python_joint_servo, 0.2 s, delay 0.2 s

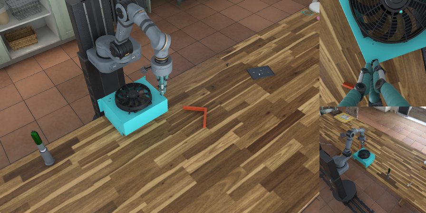R joints -3 -1 16 99 -22 77 -129, 553 33 186, 0 -1 -100, -93 -37 0, 5. Torso joints 661. Base. Camera 1433 -597 1205, -57 39 -72, 60 80 -4
arm.servo_j([-0.057, -0.022, 0.271, 1.728, -0.386, 1.350, -2.249])
arm.gripper.move(0.005)
torso.move(0.661)
base.move(0.000, 0.000, 0.000)

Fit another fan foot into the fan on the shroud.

arm.servo_j([-0.091, 0.066, 0.255, 1.719, -0.392, 1.390, -1.869])
arm.gripper.move(0.000)
